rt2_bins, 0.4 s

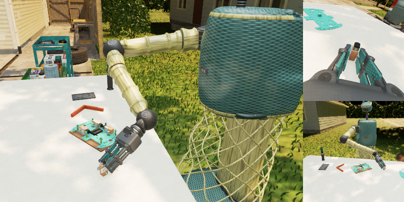R 702 236 43, 77 44 -46, 50 -87 0, 25. Base. Camera 777 937 599, -29 -87 -40, -95 31 3

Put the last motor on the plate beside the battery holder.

0 129 126 158 115 129 140 222 128 128 128
